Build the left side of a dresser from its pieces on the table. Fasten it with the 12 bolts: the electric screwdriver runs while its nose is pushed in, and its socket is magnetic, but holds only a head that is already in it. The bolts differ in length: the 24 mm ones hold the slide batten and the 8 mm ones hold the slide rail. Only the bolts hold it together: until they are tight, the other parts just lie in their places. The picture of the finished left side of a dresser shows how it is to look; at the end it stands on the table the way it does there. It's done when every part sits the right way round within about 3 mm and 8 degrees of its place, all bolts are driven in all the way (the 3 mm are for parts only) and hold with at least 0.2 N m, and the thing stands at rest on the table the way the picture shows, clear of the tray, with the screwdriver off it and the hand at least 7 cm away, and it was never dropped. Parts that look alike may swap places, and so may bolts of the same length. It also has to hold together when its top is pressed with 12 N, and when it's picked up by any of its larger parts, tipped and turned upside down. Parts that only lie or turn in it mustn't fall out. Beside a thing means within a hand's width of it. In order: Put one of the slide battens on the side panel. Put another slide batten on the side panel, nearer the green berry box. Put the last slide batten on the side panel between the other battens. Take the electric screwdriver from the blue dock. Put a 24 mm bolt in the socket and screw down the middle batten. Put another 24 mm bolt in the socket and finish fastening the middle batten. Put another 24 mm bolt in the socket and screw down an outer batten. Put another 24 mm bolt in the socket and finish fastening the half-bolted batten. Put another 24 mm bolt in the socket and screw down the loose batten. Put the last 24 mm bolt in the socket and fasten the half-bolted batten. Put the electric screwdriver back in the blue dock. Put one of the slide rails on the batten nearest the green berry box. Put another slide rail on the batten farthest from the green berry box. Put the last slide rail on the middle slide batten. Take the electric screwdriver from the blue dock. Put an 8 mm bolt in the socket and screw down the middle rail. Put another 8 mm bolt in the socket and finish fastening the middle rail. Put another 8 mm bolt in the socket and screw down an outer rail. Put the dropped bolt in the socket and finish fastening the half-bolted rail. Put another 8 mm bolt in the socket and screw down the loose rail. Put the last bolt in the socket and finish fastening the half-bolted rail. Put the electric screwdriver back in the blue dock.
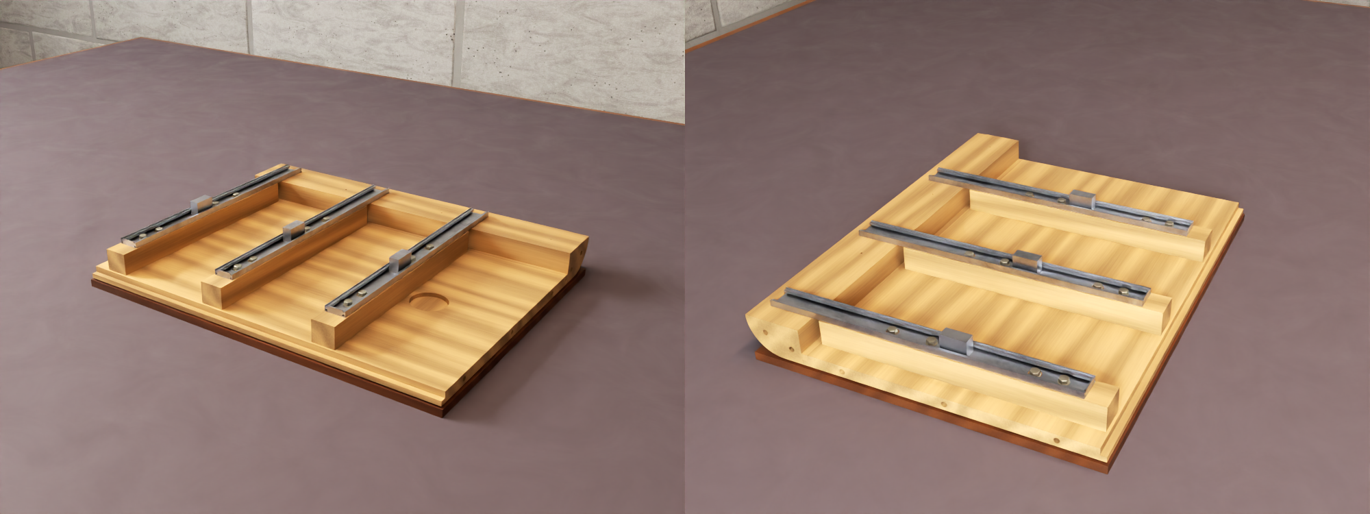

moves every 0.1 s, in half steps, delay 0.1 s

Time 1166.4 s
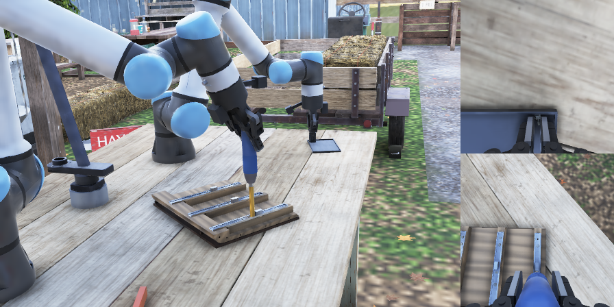C517 R504583522536590524556499417031 L567631694501600500503500600006

hold
hold
hold
hold
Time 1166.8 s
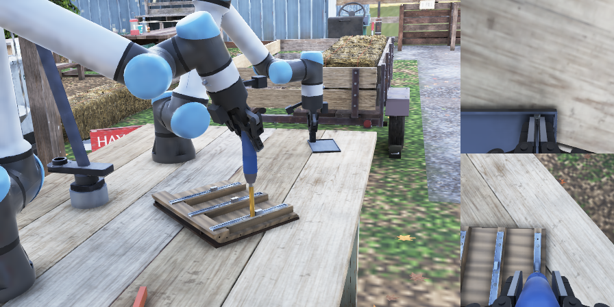C517 R504583522536590524556499417031 L567631694501600500503500600002

hold
hold
hold
hold
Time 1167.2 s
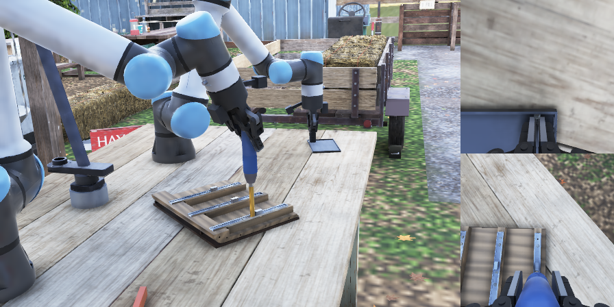C517 R504583522536590524556499417031 L567631694501600500503500600002

hold
hold
hold
hold
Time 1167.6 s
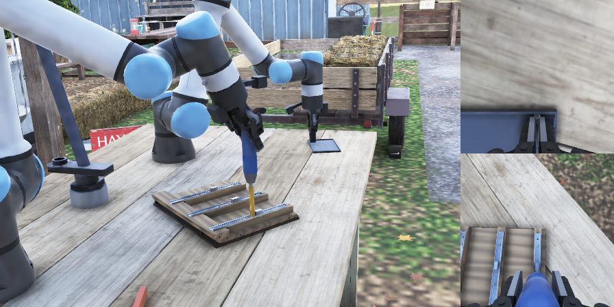C517 R504584522536590524556499417031 L567631694501600500503500600002

hold
hold
hold
hold
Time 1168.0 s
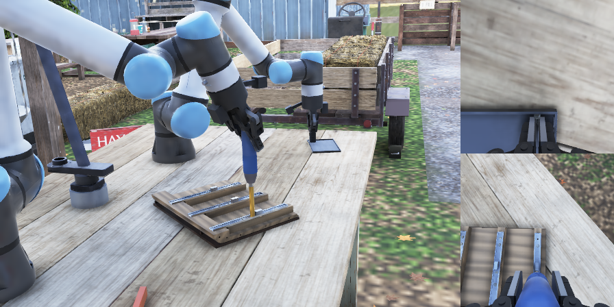C517 R504583522536590524556499417031 L567631694501600500503500600002

hold
hold
hold
hold
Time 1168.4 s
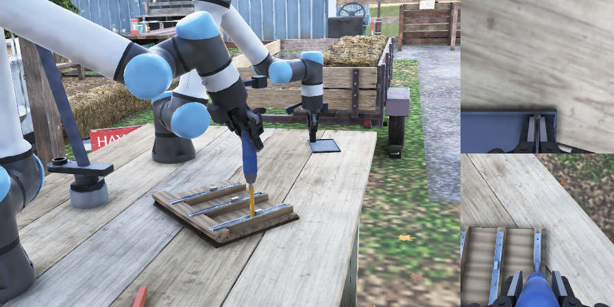C517 R504584522536590524556499417031 L567631694501600500503500600002

hold
hold
hold
hold
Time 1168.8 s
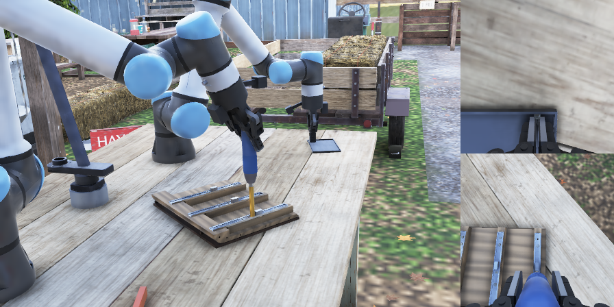C517 R504583522536590524556499417031 L567631694501600500503500600002

hold
hold
hold
hold
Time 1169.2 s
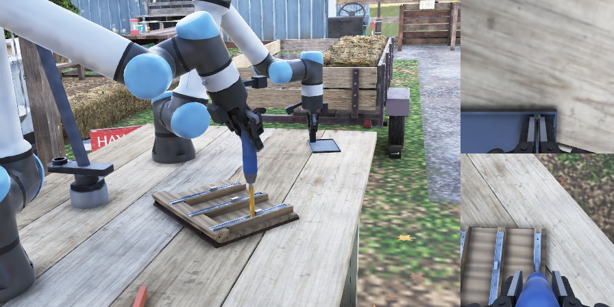C517 R504584522536590524556499417031 L567631694501600500503500600002

hold
R498506500 L498502500
R498500500 L498498498
R500490502 L498490496498498502500
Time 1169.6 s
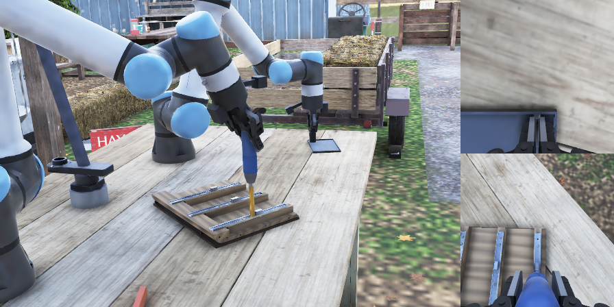C517 R504583522536590524556499417031 L567631694501600500503500600002

R500478504 L495476492498496504500
R503462518506500500500 L491464483496490506500
R508450533512502497500 L482456467493480511500
R512450553518502495500 L470456448487470519500
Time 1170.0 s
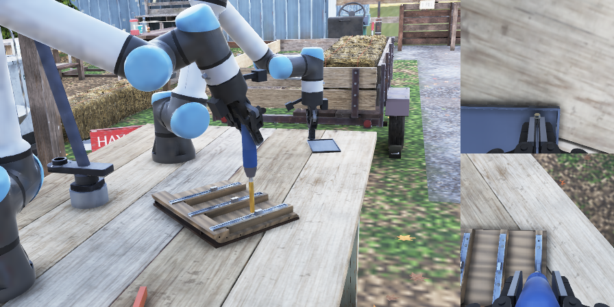C517 R504579524536590525556500417031 L566627692498600498499502600002

R515450575524500492500 L461460431484462523500
R518454589525498490500 L456464419480456527500
R519462597529500488500 L454470415478452530500
R519472603531500488500 L454474411478450530500
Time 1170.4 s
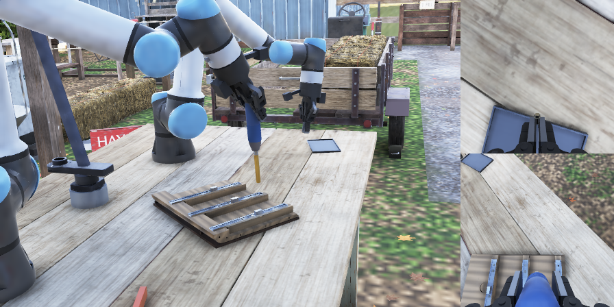C517 R508568539541583538556510418031 L558618678485598486472509595002

R521484601531500490500 L454476411478450530500
R521494601533498490500 L452478411476450530500
R521504603533498488500 L452484411476448530500
R519514603533500488500 L452490411476448530500
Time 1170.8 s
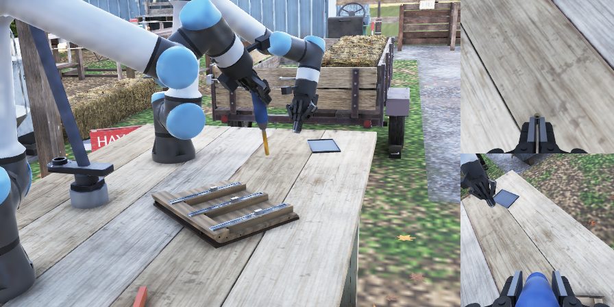C517 R513565562547569555557524422031 L547613659474590464436512576002

R519524601533500488500 L450500411476450530500
R519532593529500488500 L456506421478456526500
R518542587527500490500 L465510434481462521500
R517540575522500492500 L479510453487472515500
